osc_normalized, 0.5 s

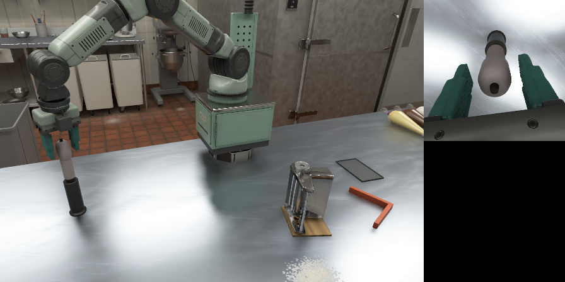R 197 -598 214, -12 -7 -99, -48 88 0, 56. Camera 975 -466 579, -84 32 -44, 35 94 1

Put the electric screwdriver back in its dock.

[0.034, 0.017, 0.287, 0.000, 0.000, 0.000, -0.19]
